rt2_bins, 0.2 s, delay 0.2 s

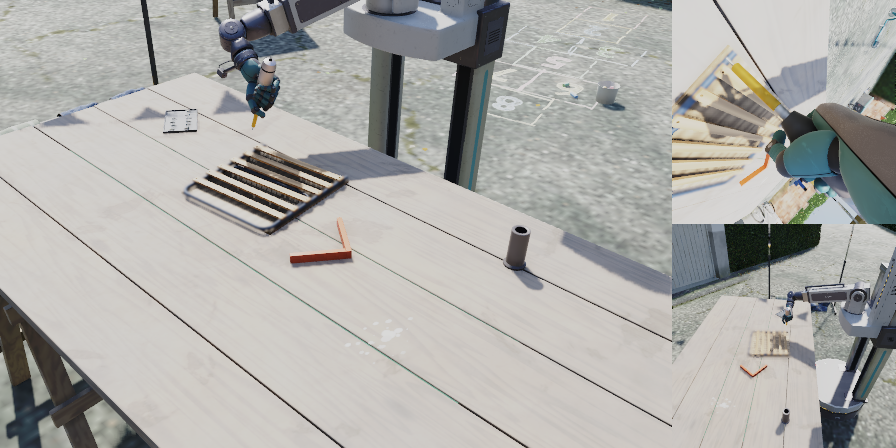R 577 15 150, 71 61 -36, -70 53 -49, 0, tips 36 65 102, 19 31 73, 5 29 74, -9 25 71, -21 27 71. Base. Camera 1573 1208 853, -61 -56 -56, -68 73 1

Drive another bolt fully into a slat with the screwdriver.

0 127 130 121 127 130 130 255 128 128 128 128 128 128 128 128 128 128 129 128 128 128 128 128 128 128
